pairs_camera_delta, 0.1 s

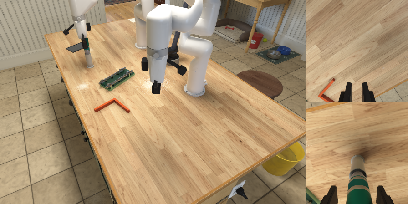R -432 -372 1340, 0 76 65, -31 -62 72, 58. L 14 -60 835, -1 75 66, -9 65 -75, 15. Camera 771, 0 -76 -66

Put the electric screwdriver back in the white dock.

R: position x=+0 y=-1 z=-1 rotation rx=+0.0 ry=+0.1 rz=+0.0 | L: position x=+0 y=+0 z=+0
